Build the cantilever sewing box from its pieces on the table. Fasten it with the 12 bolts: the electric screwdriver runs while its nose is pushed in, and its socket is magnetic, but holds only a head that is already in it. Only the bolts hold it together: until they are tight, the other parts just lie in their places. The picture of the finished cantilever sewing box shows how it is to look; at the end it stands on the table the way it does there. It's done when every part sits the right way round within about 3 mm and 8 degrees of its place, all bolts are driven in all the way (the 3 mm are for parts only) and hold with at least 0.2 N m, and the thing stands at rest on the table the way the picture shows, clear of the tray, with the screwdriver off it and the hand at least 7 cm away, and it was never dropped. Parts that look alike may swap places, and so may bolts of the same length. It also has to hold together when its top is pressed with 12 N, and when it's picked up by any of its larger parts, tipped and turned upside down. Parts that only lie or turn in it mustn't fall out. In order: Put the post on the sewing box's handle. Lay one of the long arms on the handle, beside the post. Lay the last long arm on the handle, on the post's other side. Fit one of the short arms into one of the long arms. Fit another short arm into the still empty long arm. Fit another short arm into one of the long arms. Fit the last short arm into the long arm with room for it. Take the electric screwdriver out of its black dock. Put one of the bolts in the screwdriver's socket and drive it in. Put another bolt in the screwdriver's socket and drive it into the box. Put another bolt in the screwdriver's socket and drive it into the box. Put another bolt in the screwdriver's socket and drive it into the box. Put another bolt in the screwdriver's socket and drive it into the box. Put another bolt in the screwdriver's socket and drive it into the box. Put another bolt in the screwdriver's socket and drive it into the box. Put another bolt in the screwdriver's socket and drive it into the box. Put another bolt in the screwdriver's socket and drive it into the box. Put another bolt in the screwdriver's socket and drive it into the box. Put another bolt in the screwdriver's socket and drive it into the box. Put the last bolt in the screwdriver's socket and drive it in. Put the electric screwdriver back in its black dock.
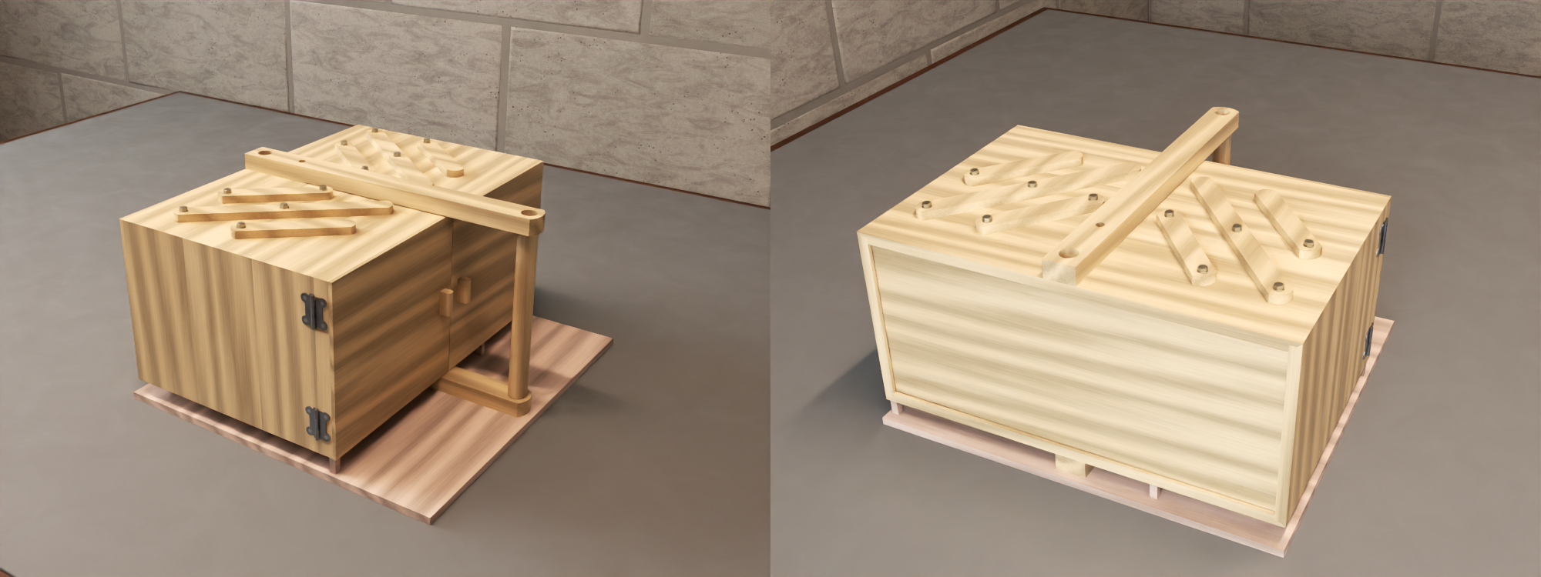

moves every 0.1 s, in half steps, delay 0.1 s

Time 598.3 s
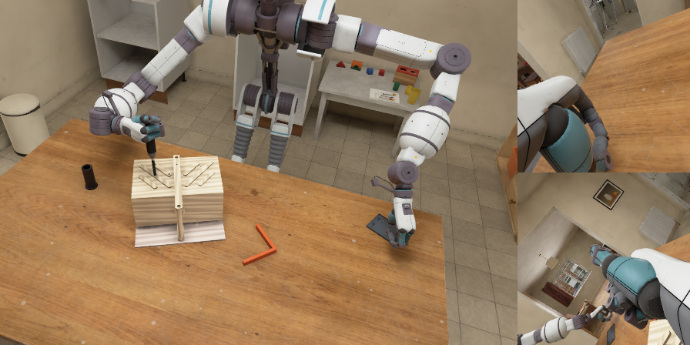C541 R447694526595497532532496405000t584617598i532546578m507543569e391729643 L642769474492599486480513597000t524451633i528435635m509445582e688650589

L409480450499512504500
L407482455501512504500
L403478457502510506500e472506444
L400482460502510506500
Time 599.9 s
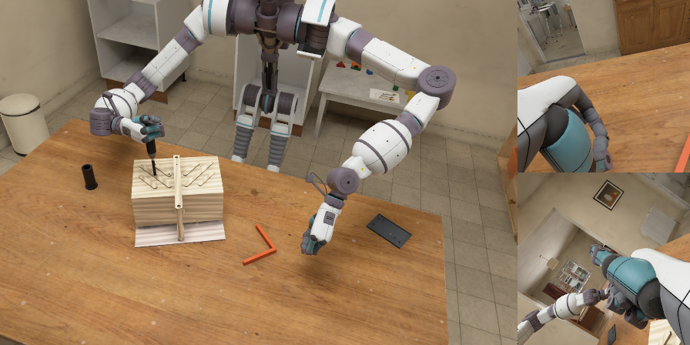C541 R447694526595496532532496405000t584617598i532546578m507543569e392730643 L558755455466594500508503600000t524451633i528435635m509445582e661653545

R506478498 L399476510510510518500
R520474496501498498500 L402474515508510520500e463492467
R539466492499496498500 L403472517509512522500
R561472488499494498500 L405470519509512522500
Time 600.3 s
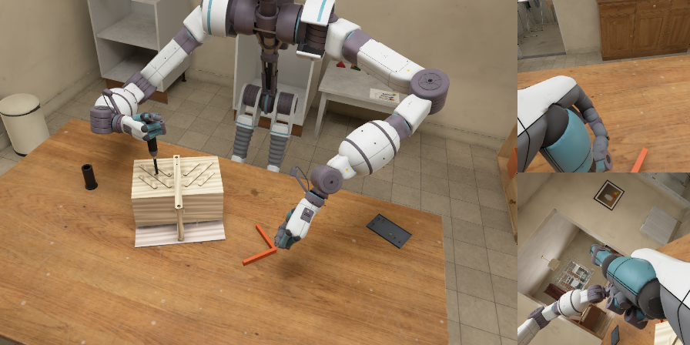C541 R449690525594494532532496405000t584617598i532546578m507544570e391729642 L536750457454588508515499599000t524451633i528435635m509445582e653652537

R578480480500492500500 L408474522511510524500
R590482479499488502500 L411468525513510528500
R595482477499488502500e524504442 L414460526512512532500e465480473
R600484478498488501500 L421458530513510536500
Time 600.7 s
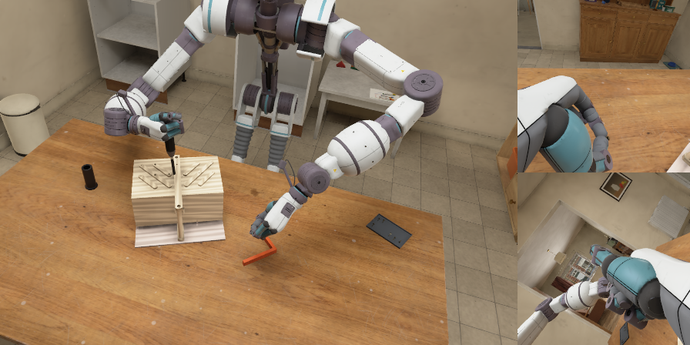C541 R465686522592494539539496408000t584617598i532546578m507544570e396731633 L517743462440578519523494597000t524451633i528435635m509445582e645651531

R599484476500488500500 L434456529514510538500
R601484475501490502500 L451458525514508538500e446422466
R601484473499490502500 L468452518512504538500
R601484473499490502500e540496433 L483466526514504538500e498500499
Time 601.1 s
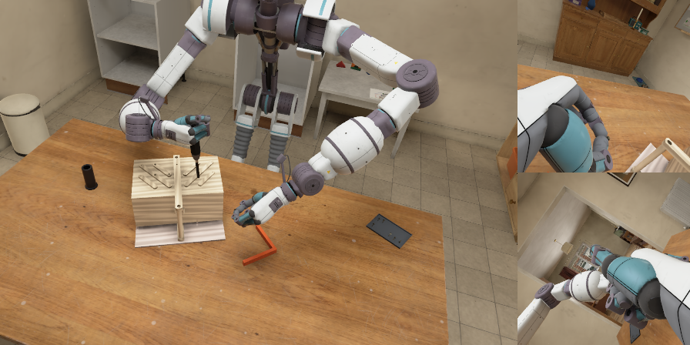C541 R485683517588493547547496412000t584617598i532546578m507544570e403732619 L503733468424558529531493595000t524451633i528435635m509445582e636640525

R603478475499488502500 L498466520512502538500e522532512
R603478475499488502500 L515470514510500539500e536550522
R603484475501490502500 L531478513508498539500
R601480475499490502500 L547480511508496539500t501496498
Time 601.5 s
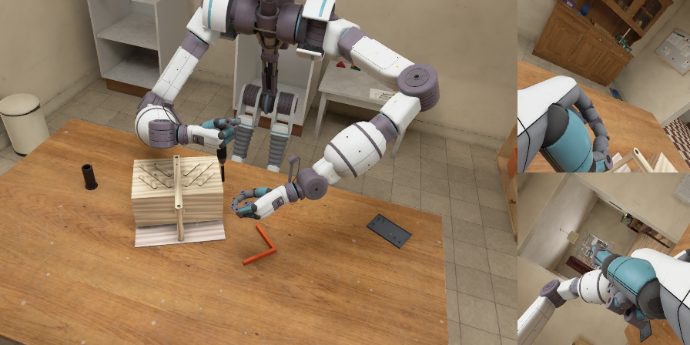C541 R506679512583493556555496417000t584617598i532546578m507544570e413732605 L503725472412534534534494594000t524451633i528435635m509445582e639644527

R602482477499490502500 L564492510508492539500
R604482477498490501500 L574500509506490540500
R606480478498490501500e562484435 L585508510505488538500
R606482478499488502500 L590514512504486534500
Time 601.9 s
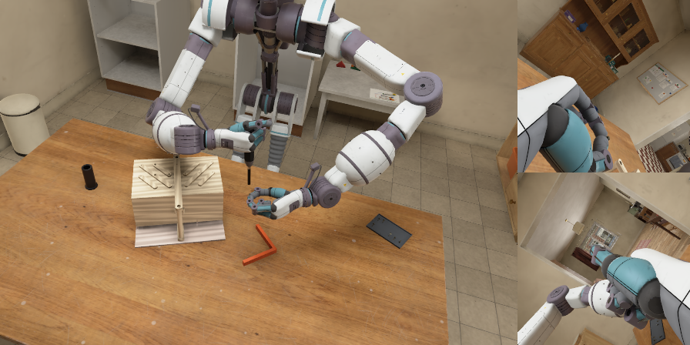C541 R527676507578493562562496422000t584617598i532546578m507544570e426730591 L515721474405508530530499596000t524450633i528435635m509445582e648653534

R602482477499488502500 L595520517503484530500
R599482476498490501500 L597526523502482529500e541534544
R600482478498490501500 L599534524502480527500
R598484478499490502500e569468445 L597536525501480525500
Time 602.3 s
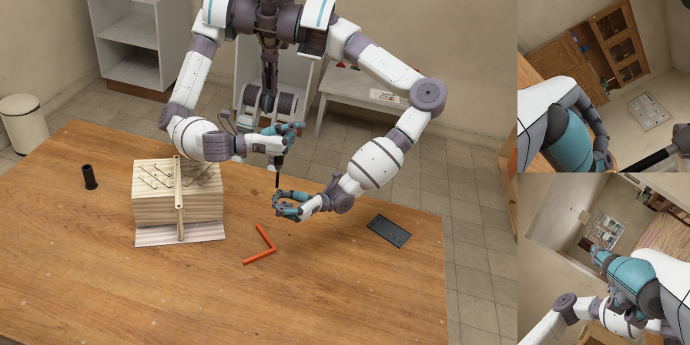C541 R548672502572493569569496428000t584617598i532546578m507544570e441725578 L534724477402487518518502598000t524450633i528435635m509445582e657662543

R594488480499490502500 L595534523501482523500
R580494482501492502500e554468458 L584524520502486520500
R561498488498494501500e530466468 L568514517501488516500
R537504491498496501500e503468476 L544504514501492510500t500497499
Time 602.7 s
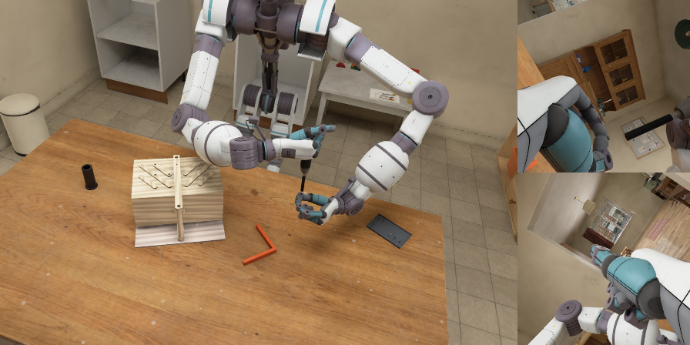C541 R567670498566493575575497434000t584617598i532546578m507544570e455719568 L553729480404473506506503600000t524450633i528435635m509445582e663667550

R515506495e489478485 L521496508500496506500
R501508498 L507492504
hold
hold
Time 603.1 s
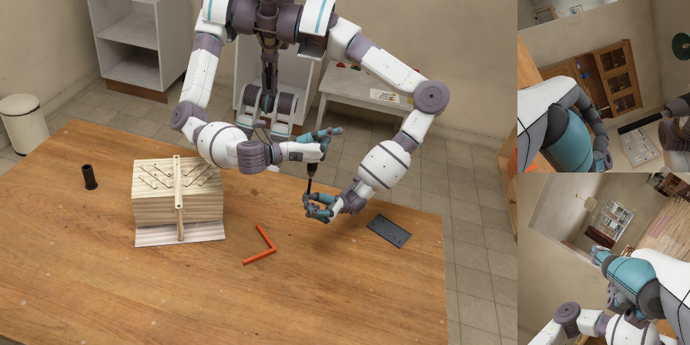C541 R569672497565493576576496435000t584617598i532546578m507544570e455714564 L557729482405469503503503600000t524450633i528435635m509445582e666668553

hold
hold
hold
hold
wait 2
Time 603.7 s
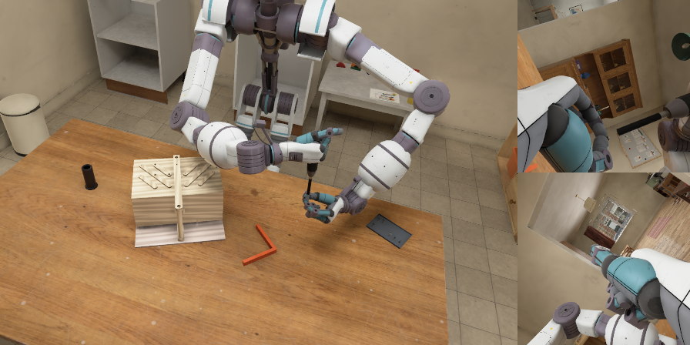C541 R570672497565493575575496434000t584617598i532546578m507544570e455715564 L557729482405469504503503600000t524450633i528435635m509445582e666668553

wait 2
R500502500499500502500e493494498 L500500500
R498512499497500505500
R493520498498500507500
R493518498497500505500
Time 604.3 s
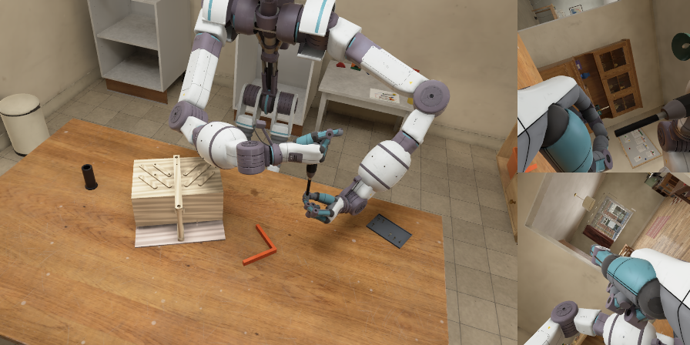C541 R569673497565495575575497434000t584617598i532546578m507544570e454714564 L557729482405469504503503600000t524450633i528435635m509445582e666668553

R498510501
R501504502
R503502503
R503500503 Li500503499
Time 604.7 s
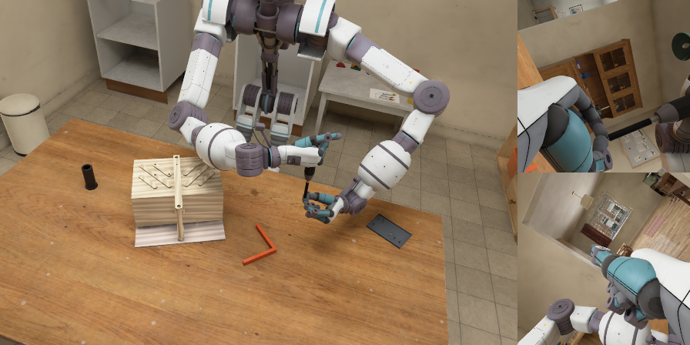C541 R569676497566496575575498434000t584617598i532546578m507544570e454715564 L557729482405469504503503600000t524450633i528435635m509445582e666668553

R506500505
R506500505
R507500502
hold
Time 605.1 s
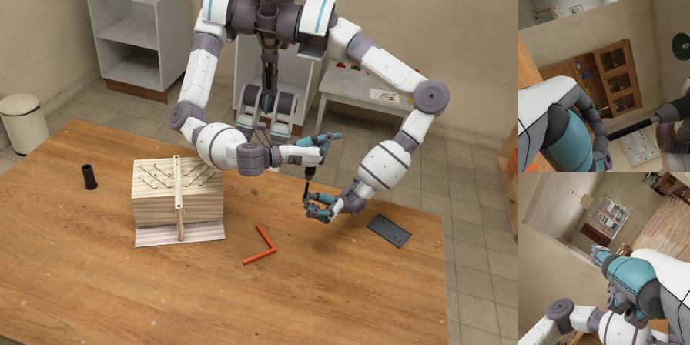C541 R570676498566497575575498434000t584617598i532546578m507544570e454715565 L557729482405469504503503600000t524450633i528435636m509445582e666668553

R502500501
hold
hold
hold
hold
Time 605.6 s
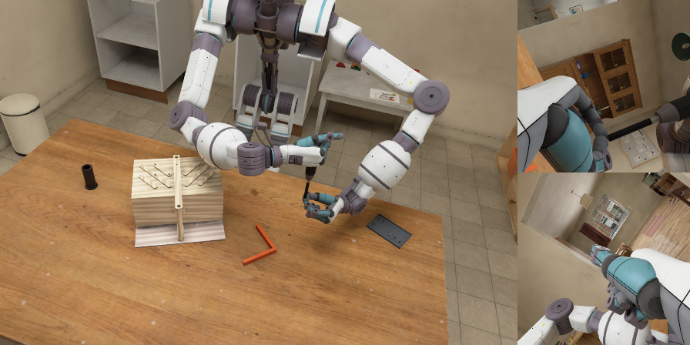C541 R570676498566497575575498434000t584617598i532546578m507544569e454715564 L557729482405469504503503600000t524450633i528435636m509445582e666668553

L500498500503500495500
R498500501 L501498502509500487500
R496498501 L503496503513500481500
R496498501 L506494505516500478500e529462527
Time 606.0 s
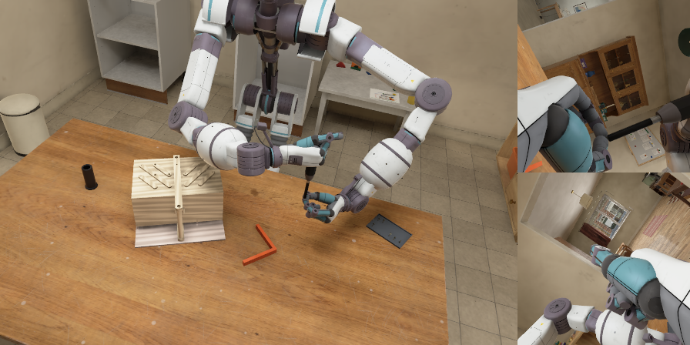C541 R570676498566497575575498434000t584617598i532546578m507544570e454715564 L557729482403474502503499600000t524450633i528435636m509445582e667666555

R500498500499506498500 L503496503514500479500
R508500493500522500500e477518522 L502496501511500482500
R514500490500536500500 L502496501507500488500
R514498490500540500500
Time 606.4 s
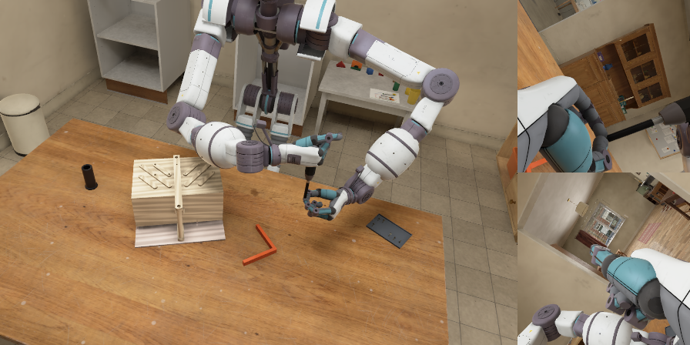C541 R571676496573497569569499427000t584617598i532546578m507544570e452716566 L558729482401487500502489599000t523450633i528435636m509445582e672660560

R514500490500542500500e461524531
R515500487499542498500
R511500488499536498500e464506519
hold
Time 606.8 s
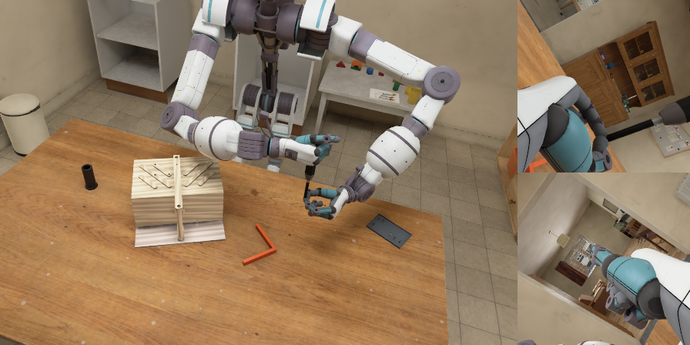C541 R575676493589496546546498411000t584617598i532546578m507544570e445721572 L558729482401488500502489599000t523450633i528435636m509445582e673659561

Lt502496498m500500499
R500502500500502500500 Li501503498m500499498
R500500500 Lm500499497
Lt501496498
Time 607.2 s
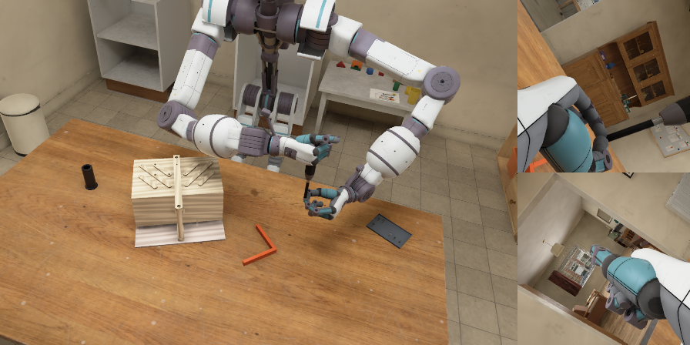C541 R575676492591497541541498409000t584617598i532546578m507544570e442721573 L558729482401488500502489599000t524450633i528435636m509445581e673659561

hold
hold
R500500500500502500500
R505500494500514500500 Li500504498
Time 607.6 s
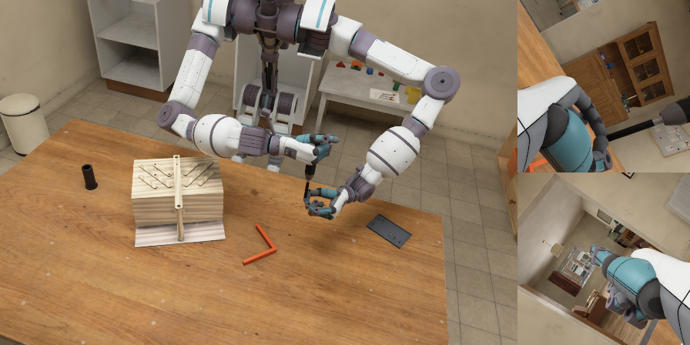C541 R575676492591497541541498409000t584617598i532546578m507544570e442720573 L558729482401488500502489599000t524450633i528435636m509444579e673659561

R509500489500530500500 Lm500500499
R509500487500534500500
R505498490499532498500 Lt501497498i500503498m500500501
R505498488499530498500e519534521 Lm500500502
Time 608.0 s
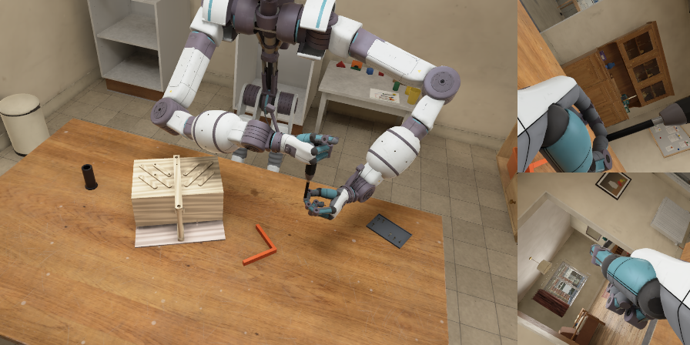C541 R577676489597497523523498403000t584617598i532546578m507544570e437718573 L558729482401488500502489599000t524450633i528435636m509444579e673659561

R507498488499530498500 L500500500501500498500
R507500483499532498500 Lm500501502
R507498481500538500500 Lt501497499
R505498482500542500500e640594576
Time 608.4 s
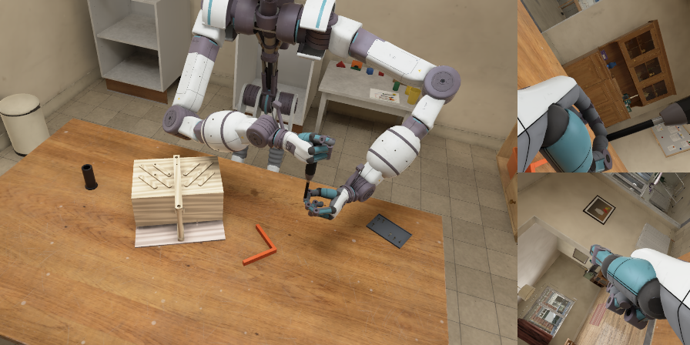C541 R578676485600497502502497400000t584617598i532546578m507544570e446729579 L558729482401489500502488599000t524450633i528435636m509445581e673658561

R500500481500542500500e626570568
R498500480499542498500e607548557 Li501503499
R498500480499544498500e601536549
R496500480500544500500e597528543
